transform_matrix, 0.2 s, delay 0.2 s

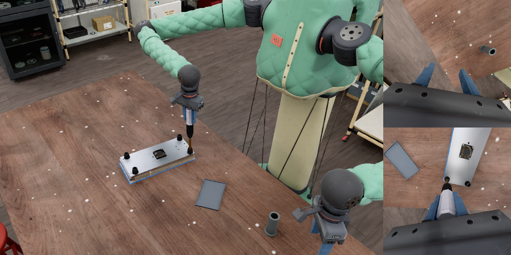R 590 -90 230, -1 0 -100, 28 -96 0, 29. L 699 609 293, 0 0 -100, -64 -77 0, 60. Base. Camera 1261 790 1061, -48 -62 -62, -79 61 0
right matrix: 0.960 0.281 -0.006 0.590 0.281 -0.960 -0.001 -0.090 -0.006 0.000 -1.000 0.230; gripper: 0.029
left matrix: 0.765 -0.643 -0.003 0.699 -0.643 -0.765 0.001 0.609 -0.003 0.001 -1.000 0.293; gripper: 0.060
base: 0.000 0.000 0.000

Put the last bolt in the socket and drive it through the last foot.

right matrix: 0.960 0.281 -0.003 0.587 0.281 -0.960 0.006 -0.093 -0.001 -0.007 -1.000 0.230; gripper: 0.019
